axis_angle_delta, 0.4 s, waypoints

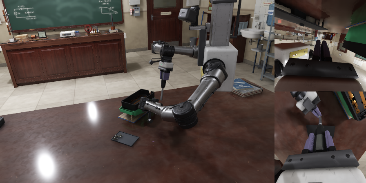R 341 147 295, 11 20 -97, 56 -82 -11, 29. L 368 201 107, -44 -75 -50, 86 -51 -1, 4. Base. Camera 248 1432 779, 19 -89 -41, -98 -19 -6

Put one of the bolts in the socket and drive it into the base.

right position: 0.0 0.0 0.0; rotation: 0.70 -0.69 -0.17 0.1; gripper: 0.0
left position: -0.1 -0.2 0.1; rotation: -0.46 0.33 0.82 1.2; gripper: 0.6
base: 0.0 0.0 0.0
